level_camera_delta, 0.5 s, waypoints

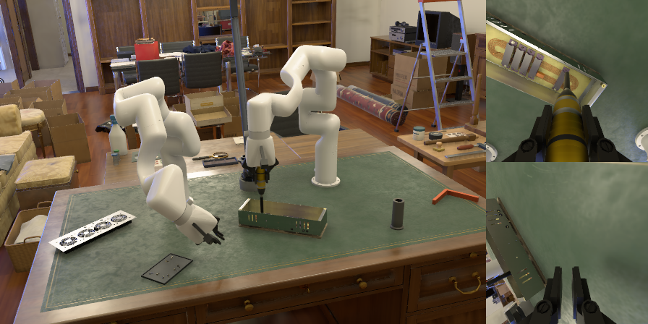R -127 782 1366, 61 73 31, -68 68 -28, 11. L 32 653 1558, 0 100 0, -99 0 -12, 33. Camera 856, -2 36 93, 100 5 0

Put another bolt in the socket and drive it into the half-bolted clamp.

R440500489534577548500 L500499500500500500467
